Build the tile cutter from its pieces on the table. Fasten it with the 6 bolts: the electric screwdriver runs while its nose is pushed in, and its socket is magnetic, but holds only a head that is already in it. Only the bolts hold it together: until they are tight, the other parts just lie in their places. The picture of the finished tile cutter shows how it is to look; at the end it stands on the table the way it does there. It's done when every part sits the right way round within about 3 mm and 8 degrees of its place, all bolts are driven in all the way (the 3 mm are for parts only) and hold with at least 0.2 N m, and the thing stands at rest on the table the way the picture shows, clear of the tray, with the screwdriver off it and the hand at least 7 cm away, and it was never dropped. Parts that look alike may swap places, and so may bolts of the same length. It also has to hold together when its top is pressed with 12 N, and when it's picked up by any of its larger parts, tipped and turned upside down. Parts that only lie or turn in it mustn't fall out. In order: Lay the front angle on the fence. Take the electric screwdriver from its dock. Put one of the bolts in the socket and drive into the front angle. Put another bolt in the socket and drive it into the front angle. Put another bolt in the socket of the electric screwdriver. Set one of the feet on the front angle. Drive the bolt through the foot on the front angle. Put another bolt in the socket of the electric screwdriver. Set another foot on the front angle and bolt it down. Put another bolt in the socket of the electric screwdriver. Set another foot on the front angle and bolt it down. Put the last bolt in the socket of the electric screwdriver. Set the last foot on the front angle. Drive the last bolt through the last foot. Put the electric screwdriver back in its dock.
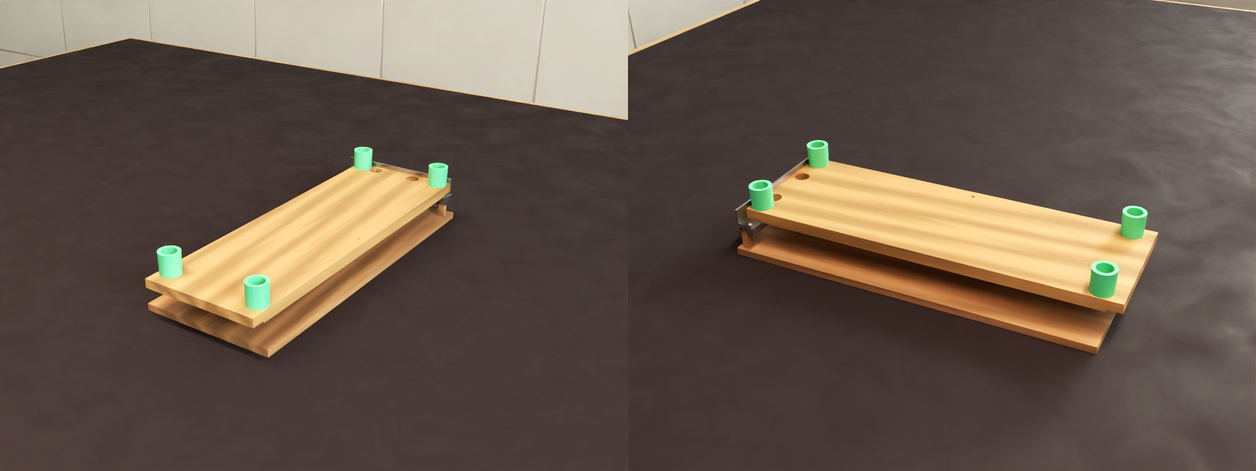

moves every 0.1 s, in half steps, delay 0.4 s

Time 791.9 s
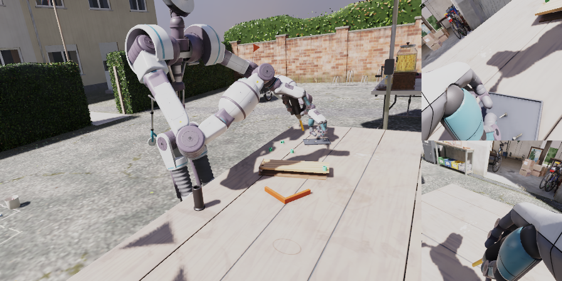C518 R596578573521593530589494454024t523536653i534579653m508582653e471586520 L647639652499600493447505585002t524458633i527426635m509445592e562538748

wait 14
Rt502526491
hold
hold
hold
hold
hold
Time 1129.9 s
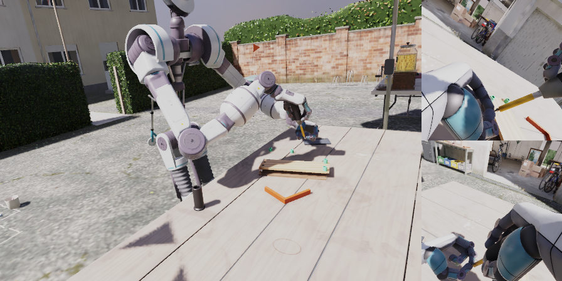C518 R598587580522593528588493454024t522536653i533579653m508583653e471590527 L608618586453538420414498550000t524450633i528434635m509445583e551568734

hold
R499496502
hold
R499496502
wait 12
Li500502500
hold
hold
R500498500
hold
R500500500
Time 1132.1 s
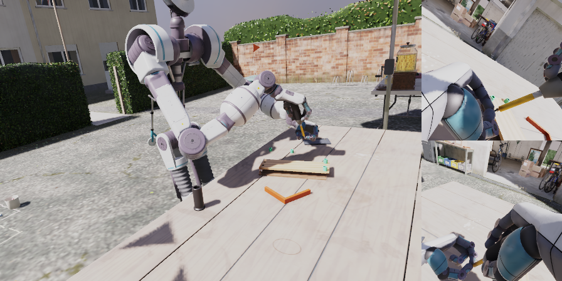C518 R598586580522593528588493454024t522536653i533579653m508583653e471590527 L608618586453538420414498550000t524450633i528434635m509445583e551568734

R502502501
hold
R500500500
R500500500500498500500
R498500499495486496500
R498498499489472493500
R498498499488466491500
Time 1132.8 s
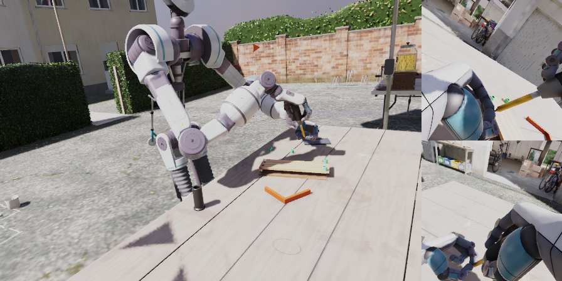C518 R599587580522593528588493454024t522536653i533579653m508583653e471590527 L608618586453538420414498550000t524450633i528434635m509445583e551568734

R497500497490466491500e486474451
R499500498490466491500
R498498499490466491500
R498498499489468493500 Lt501496498i500502499
R499498498493478494500 Lm500500499
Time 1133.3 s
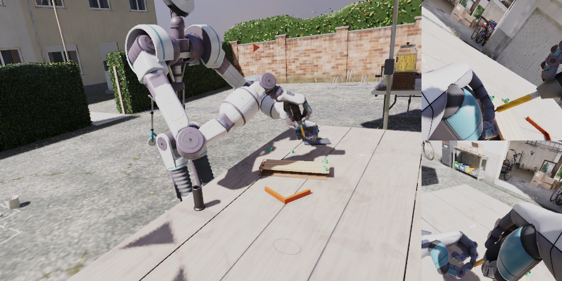C518 R599587580521594526594487470024t522536653i533579653m508583653e469587521 L608618586453538420414498550000t524450633i528434635m509445583e551568734

R501496498502500501500 Lt501494497i500503498m500499498
R502496499509522506500 Li501504498m500499497
R502496501510534509500 Lm500499497
R501498502510536509500 Lt501496498i500502499m500500499
R501498502510536509500 Lm500501501
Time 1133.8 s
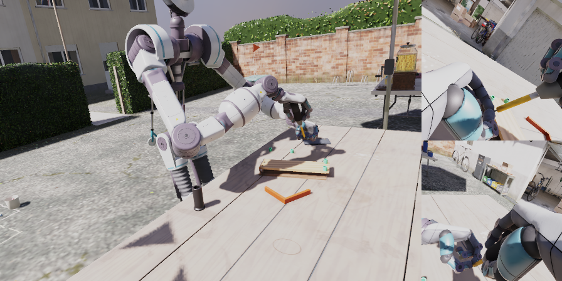C518 R598588580521595523598479498024t522536653i533579653m508583653e467582512 L608618586453538420414498550000t524450633i528434635m509445583e551568734

R502496501510534509500 Lm500501503
R500496500510534509500e514516539 Lm500500502
R500498500510536509500 Lt501495497i500504498m500499500
R502498501510536509500 Lt501496498i500503499m500499498
R501498502510534509500 Li500502499m500500499
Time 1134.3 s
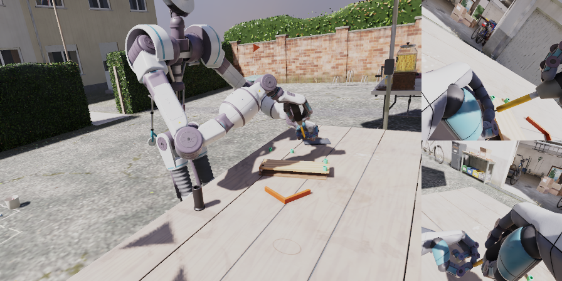C518 R599588580521594527595487471024t522536653i533579653m508583653e469587521 L608618587453538420414498550000t524450633i528434635m509445580e551568734

R502496501510534509500 Lm500501501
R500498500509534511500e522508541 Lm500501502
R500498500509536511500 Li500503499m500500501
R500498500510534509500 Lm500500499
R499498502509526506500 Lm500500499
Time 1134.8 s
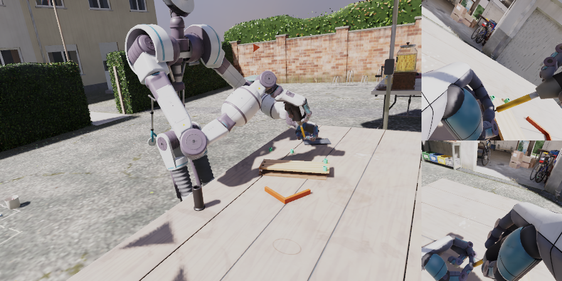C518 R599588580523593530581499442024t522536653i533579653m508583653e473592533 L608618587453538420414498550000t524449633i528434635m509444581e551568734

R499496502503516505500 Lm500500501
R499496502496494499500 Li500502499
R500496500491476494500e490492462
R498498499489466493500 Lm500500501
R499498498488466491500
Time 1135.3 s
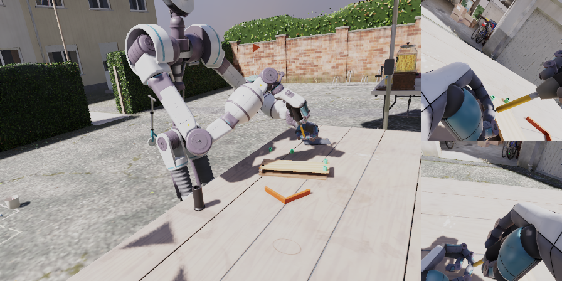C518 R599588580525591533560512421024t522536653i533579653m508583653e477594544 L608618587453538420414498551000t524450633i528434635m509445581e551568734

R498498499490468491500
R498500501490468491500
R498500501490468491500
R498498499491472494500 Li500503498m500500499
R498498499495484496500 Li500503499
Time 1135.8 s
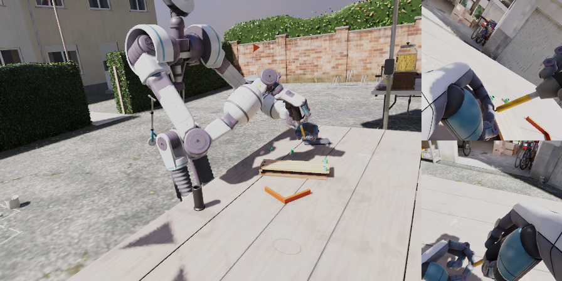C518 R599588580523593530574503433024t522536653i533579653m508583653e475592536 L608618586453538420414498550000t524449633i528434635m509445583e551568734

hold
hold
Lm500500501
hold
hold
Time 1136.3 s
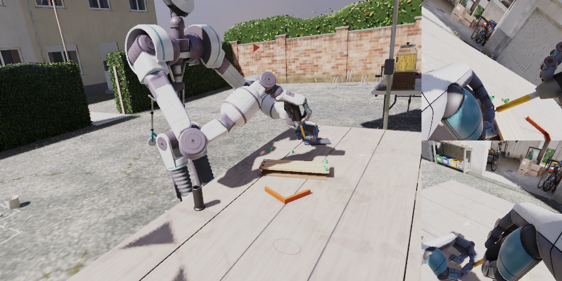C518 R599588580522594528588493453024t522536653i533579653m508583653e471590528 L608618586453538420414498550000t524449633i528434635m509445583e551568734

hold
hold
hold
hold
hold
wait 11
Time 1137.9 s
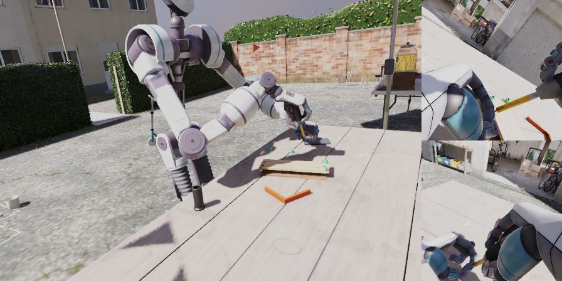C518 R599588580522594528588493453024t522536653i533579653m508583653e471590528 L608618586453538420414498550000t524450633i528434635m509445583e551568734

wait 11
Lt502496498
hold
hold
hold
hold
hold
hold
hold
Lm500500499
L500500500i500502499
L500502500t501497498
L502504501i500501499
L502504501m500500501
L502506501
L503508503t500498499i500501500m500500502
L503510503
L503512503i500501500m500500502
Rt502526492 L504514501
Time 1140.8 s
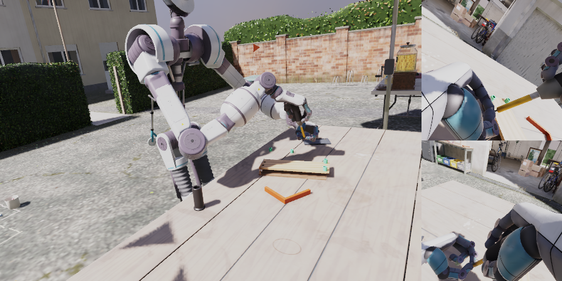C518 R599588580522594528588493453024t522536653i533579653m508583653e471590528 L608619586453538420414498551000t525450633i528434635m509445583e551569734

L504514501
L504508501
Lm500500501
hold
hold
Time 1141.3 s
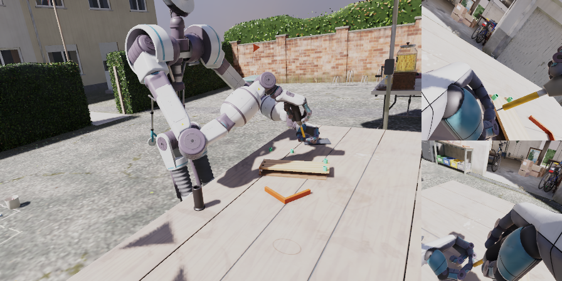C518 R599588580522594528588493453024t522536653i533579653m508583653e471590528 L609622587453538420414498551000t525449633i528434635m509445585e549571732

hold
hold
hold
hold
hold
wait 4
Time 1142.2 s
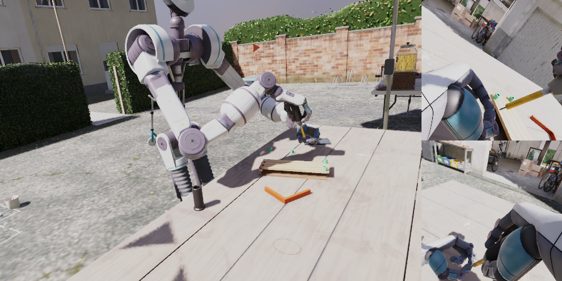C518 R599588580522594528588493453024t522536653i533579653m508583653e471590528 L610623587453538420414498551000t525449633i528434635m509445586e549572732

hold
hold
hold
hold
hold
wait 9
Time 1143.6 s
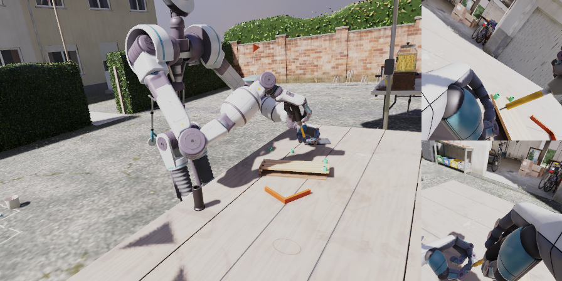C518 R599588580522594528588493453024t522536653i533579653m508583653e471590528 L610623587453538420414498550000t525449633i528434635m509445586e549572732

hold
hold
hold
hold
hold
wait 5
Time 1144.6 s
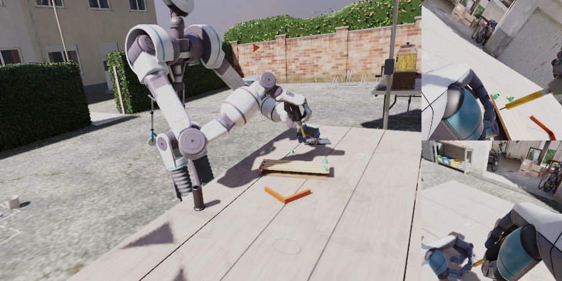C518 R599588580522594528588493453024t522536653i533579653m508583653e471590528 L610623587453538420414498550000t525449633i528434635m509445586e549572732

hold
hold
hold
hold
hold
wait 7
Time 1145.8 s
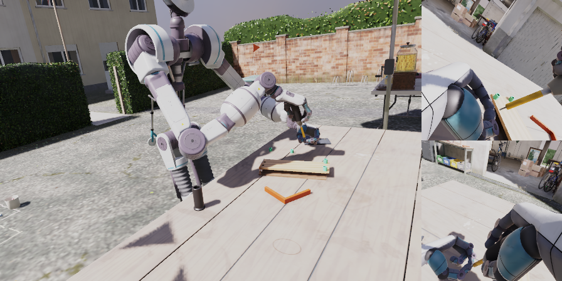C518 R599588580522594528588493453024t522536653i533579653m508583653e471590528 L610623587453538420414498550000t525449633i528434635m509445586e549572732

hold
hold
hold
hold
hold
hold
hold
Rt501526491
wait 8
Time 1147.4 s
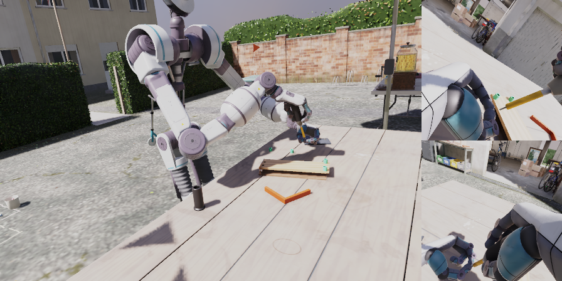C518 R599588580522594528588493453024t522536653i533579653m508583653e471590528 L610623587453538420414498550000t525449633i528434635m509445586e549572732

hold
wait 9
R499498498
R489498493500496500500 L507498512
R479498486498492501500e483492471 L517496529501502498500e503488513
R467498476495488503500 L516496540506508493500t499500500i500500499m500500501
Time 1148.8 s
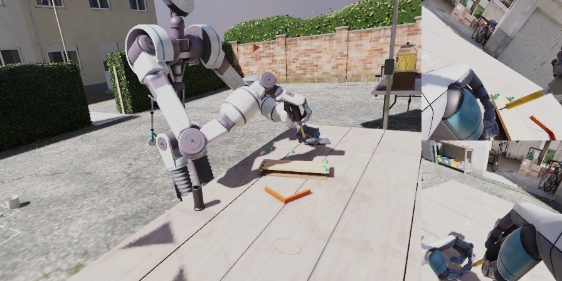C518 R599588580522594528588493453024t522536653i533579653m508583653e471590528 L610623587453538420414498550000t525449633i528434635m509445586e549572732

R460496471493484504500 L512496541511514489500i500499500m500500503
R451498468493482504500 L505496535517520484500t499505500i499495500m500499504
R445500464493480504500 L499498525519524482500t500502500i500498501m500500503
R440504461490478506500 L495498519522526481500t500505500i499496500m500500503
R439504458490476506500 L493496519522526481500t500501500i500499500
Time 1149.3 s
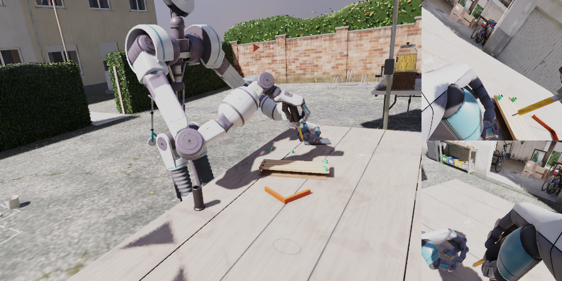C518 R595588577519594527591493458024t522536653i533579653m508583653e468589523 L612622592452540422415499553000t525449633i528434635m509445586e550569734

R437502456490476506500e447468438 L493496519520526479500t500505500i499495500m500500503
R437498456492476508500 L490498520520526479500t500501500i500499500
R435498457492476508500 L490498520518526478500t500504500i499496500
R434498459490476506500 L492500521518526478500t500501500i500499500
R432500459490478506500 L490504522516526478500t500504500i499496500
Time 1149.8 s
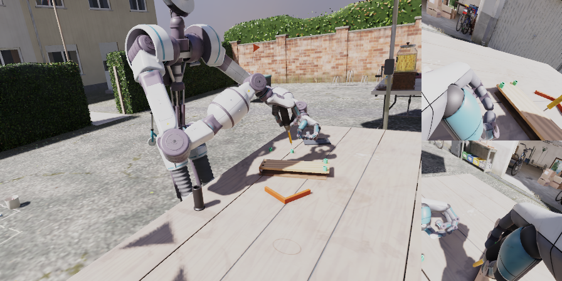C518 R580589568511597522597494477024t522536653i533579653m508583653e455584509 L612623600446561442428502569000t524454633i527430635m509445591e560556737

R435498457490478508500 L488502520515526475500t500501500i500499500
R437498458490476508500 L488502522513526475500t500504500i499496500
R437498458492476506500 L490502522513526475500t500506500i499494500
R437500458492476506500 L488506522513526475500t500509500i499492500
R437502458490476508500 L488506522511526474500t500507501
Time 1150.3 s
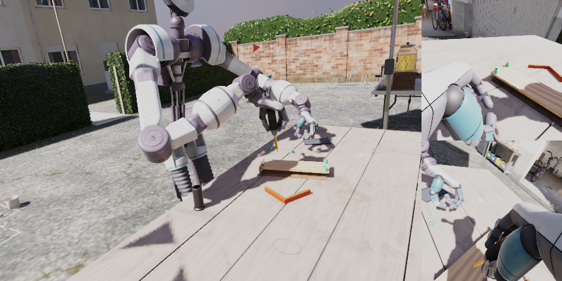C518 R562590557502599514600498499024t522536653i533579653m508583653e439576495 L609624607450580466447502585001t524457633i527426635m509445593e567547738

R438500460490478508500 L488508522509526474500
R442500463492480506500e446452469 L490510522509524474500t501501500
R449500465493482504500 L486518519508522477500
R457500469495484505500 L483530516507520481500
R467500476495486505500 L485538510506512487500
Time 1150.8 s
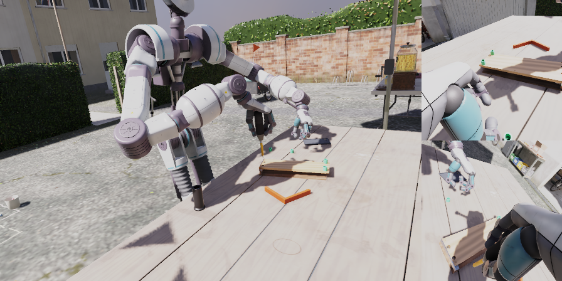C518 R544590545495600504598504521024t522536653i533579653m508583653e424564484 L606626613466593487469502595014t524466633i526418635m509445593e569541740

R476500483495490503500 L493534504e500510494
R486498490 L496522501501502498500
R495498496 L498508499t499500500
R498498499501500502500
R500498500
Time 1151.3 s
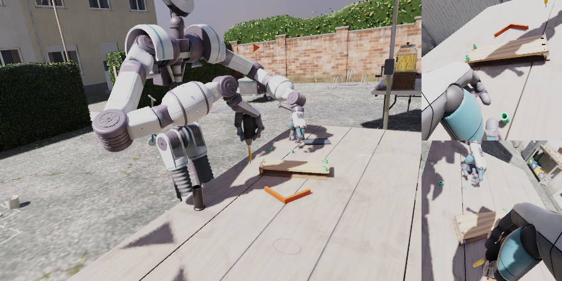C518 R531591537491600496593509536024t522536653i533579653m508583653e411554478 L603633619483599498487500599015t525467633i526417635m509445593e569539741

hold
hold
hold
hold
hold
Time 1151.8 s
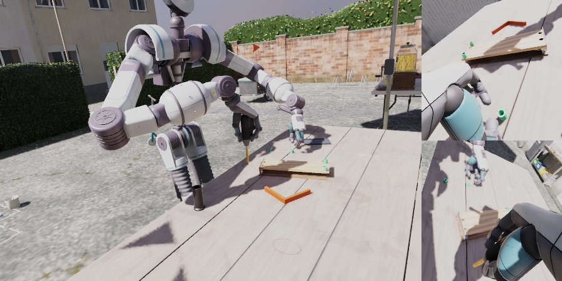C518 R529591536490599496592511538024t522536653i533579653m508583653e409552478 L603635619484599498488500599015t524467633i526417635m509445593e569540741

hold
hold
hold
hold
hold
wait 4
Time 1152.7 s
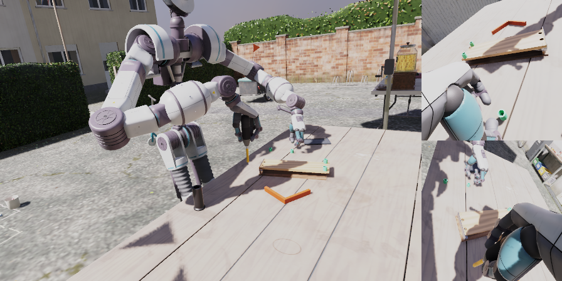C518 R529591535490599496592511538024t522536653i533579653m508583653e410553478 L603635619484599498488500599015t524467633i526417635m509445593e569540741

hold
hold
hold
hold
hold
hold
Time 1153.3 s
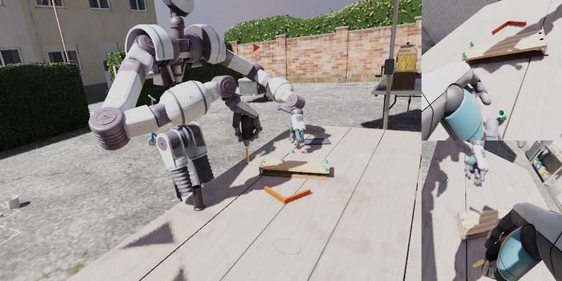C518 R529591535490599496592511538024t522536653i533579653m508583653e410553478 L603635619484599498488500599015t524467633i526417635m509445593e569540741

hold
hold
hold
hold
hold
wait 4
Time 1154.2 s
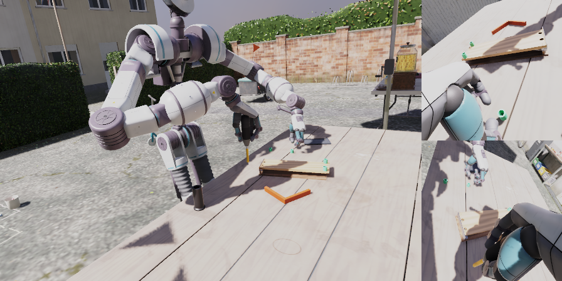C518 R529591535490599496592511538024t522536653i533579653m508583653e410553478 L603635619484599498488500599015t524467633i526417635m509445593e569540741

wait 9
Ri499492497
hold
hold
hold
hold
hold
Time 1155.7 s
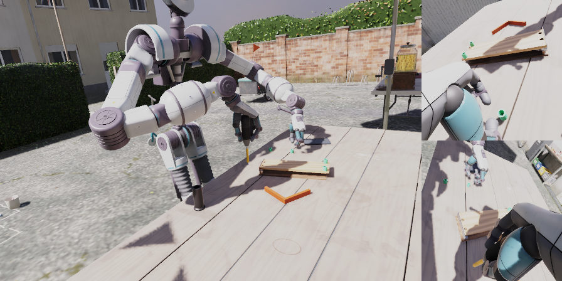C518 R529591535490599496592511538024t522536653i533579653m508583653e410553478 L603635619484599498488500599015t524467633i526417635m509445593e569540741

hold
hold
hold
hold
hold
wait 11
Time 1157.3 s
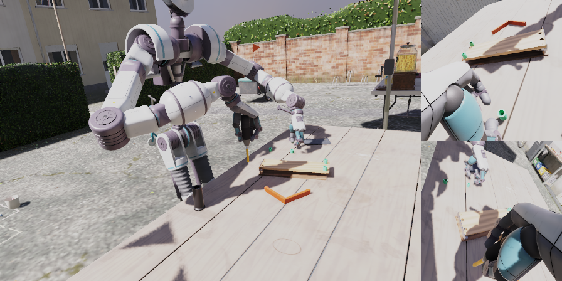C518 R529591535490599496592511538024t522536653i534579653m508583653e410553478 L603635619484599498488500599015t524467633i526417635m509445593e569540741

hold
hold
hold
hold
hold
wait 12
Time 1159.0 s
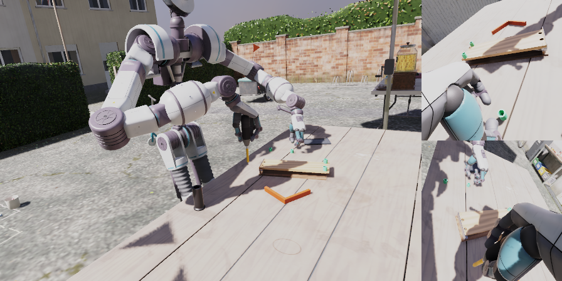C518 R529591535490599496592511538024t522536653i534579653m508583653e410553478 L603635619484599498488500599015t524467633i526417635m509445593e569540741

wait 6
L497512495
L491526489
L487534486
L487534486
L490532491
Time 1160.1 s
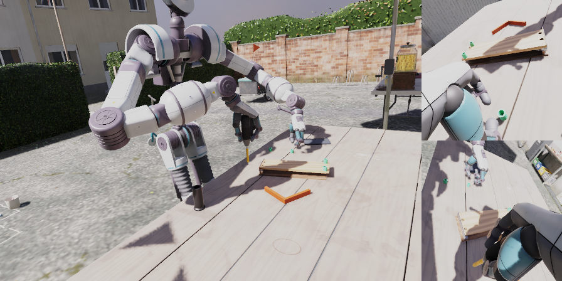C518 R529591535490599496592511538024t522536653i534579653m508583653e410553478 L603635619484599498488500599015t524467633i526417635m509445593e569540741

L493528496
L494516498
L498506501
hold
Lt500499500i500501500
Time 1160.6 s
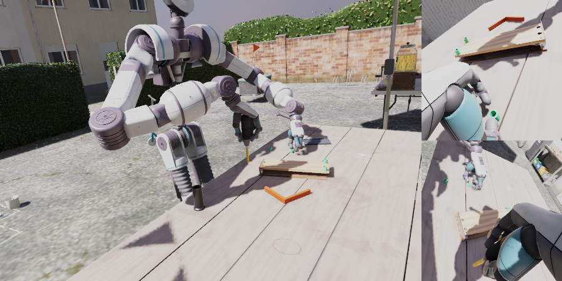C518 R529591535490599496592511538024t522536653i534579653m508583653e410553478 L600644616484599498488500599015t524467633i526417635m509445593e567547738

L500500500t500496500i500504500
Lt500499500i500501500m500500499
Lt501497499i501503499m500501497
Lt501497499i501503499m500501496
Lm500501496
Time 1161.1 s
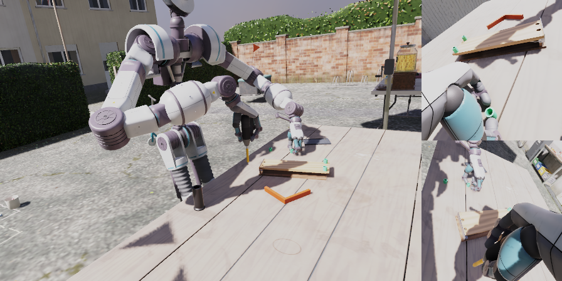C518 R529591535490599496592511538024t522536653i534579653m508583653e410553478 L600646616484599498488500599015t524466633i526417635m509445593e567548737

Lm500500496
Rt502526491 Lt500498500i500501500m500500496
Li500501500m500500496
Lt500498500i500502500m500500496
Lm500500496
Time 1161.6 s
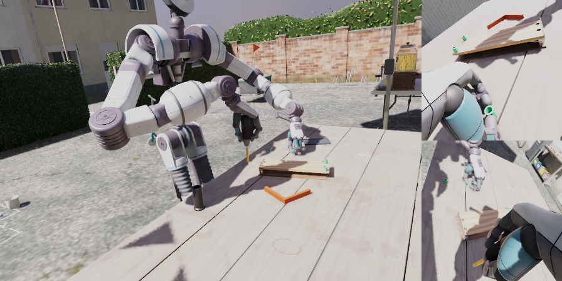C518 R529591535490599496592511538024t522536653i534579653m508583653e410553478 L600646616484599498488500599007t525462632i527422634m509446589e567548737

Lt500498500i500502500m500499497
Lm500499498
Rt501525491 Lt500497499i500502499
Li500502499
hold
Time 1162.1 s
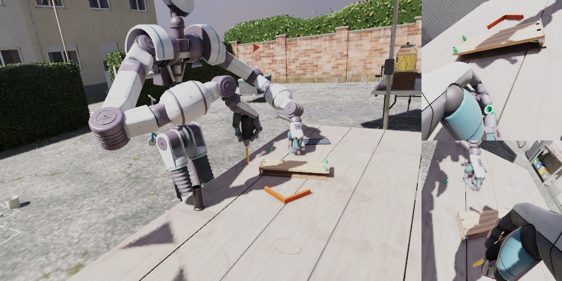C518 R529591535490599496592511538024t523536653i534579653m508583653e410553478 L600646616484599498488500599005t525460633i527424634m509446582e567548737

Li500502500
hold
hold
Li500503499
hold
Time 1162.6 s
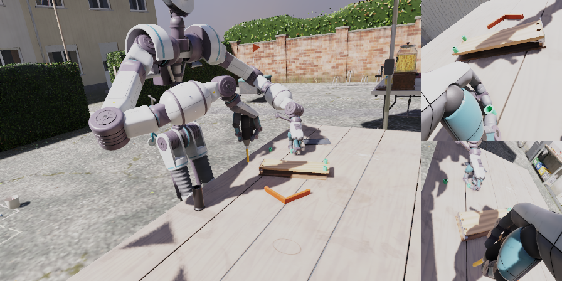C518 R529591535490599496592511538024t523536653i534579653m508583653e410553478 L600646616484599498488500599004t524459632i527424634m509445581e567548737

Lt500497500
hold
hold
hold
hold
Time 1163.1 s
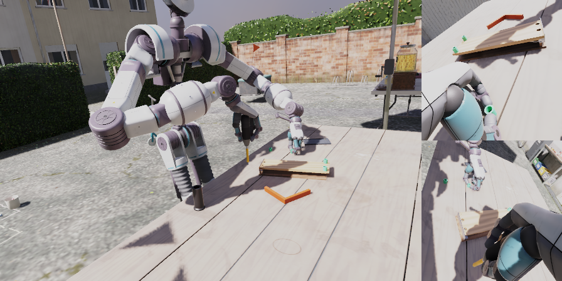C518 R529591535490599496592511538024t523536653i534579653m508583653e410553478 L600646616484599498488500599004t524459632i527425635m509445581e567548737

hold
Rt500525492
Ri498492498
hold
hold
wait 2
